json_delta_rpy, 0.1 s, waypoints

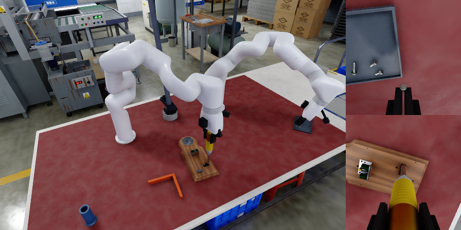R 486 -3 215, 0 0 -100, 98 18 0, 34. L 491 617 67, -22 -27 -94, 52 -85 12, 2. Camera 1057 -404 858, -74 30 -60, 41 91 -6

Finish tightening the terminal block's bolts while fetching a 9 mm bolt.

{"right": {"position": {"x": -0.6, "y": -0.5, "z": -4.2}, "rotation": {"roll": 0.2, "pitch": -0.3, "yaw": 0.0}, "grip": 0.23}, "left": {"position": {"x": -6.1, "y": -39.0, "z": -0.5}, "rotation": {"roll": -4.8, "pitch": -3.0, "yaw": -6.9}, "grip": 0.00}}
